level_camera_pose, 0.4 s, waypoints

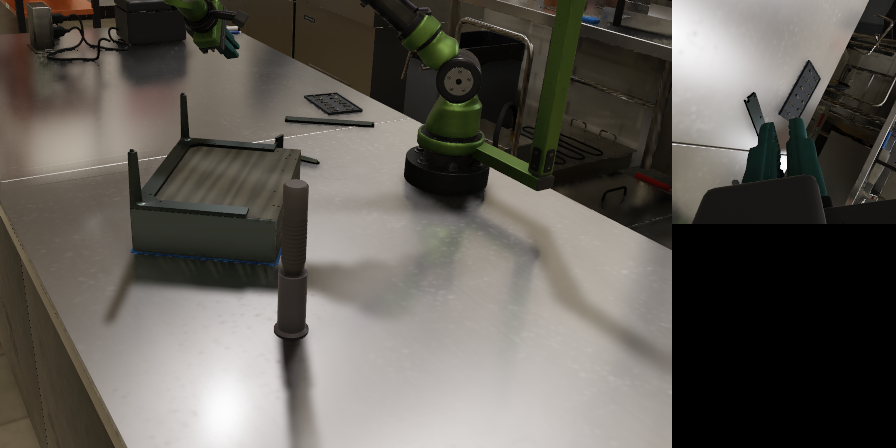R -206 417 1667, 35 64 68, 0 -73 68, 10. Camera 604, 2 44 90, 100 -5 0
R449604667535564568500427568010

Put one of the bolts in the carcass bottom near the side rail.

R470623693554562557468453582010
